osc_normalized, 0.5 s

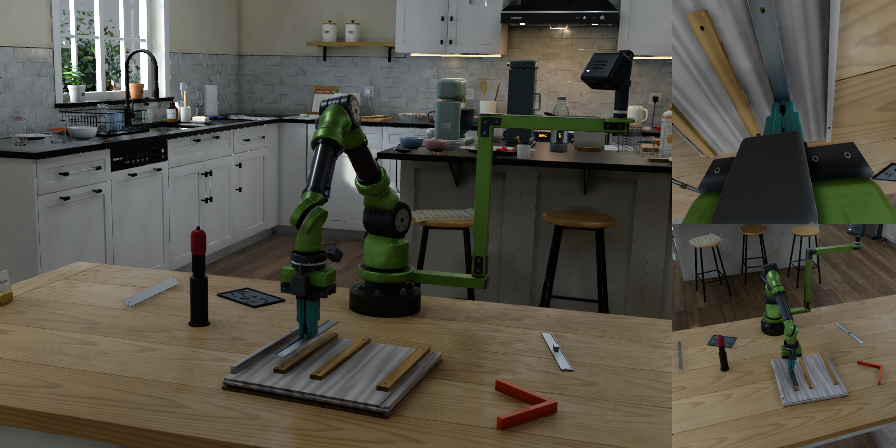R 431 -36 827, -1 0 -100, -10 -100 0, 7. Camera 1947 514 1327, -93 -31 -18, -31 95 2

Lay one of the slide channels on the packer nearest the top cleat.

[0.012, 0.005, -0.088, -0.001, -0.013, 0.013, 1.00]
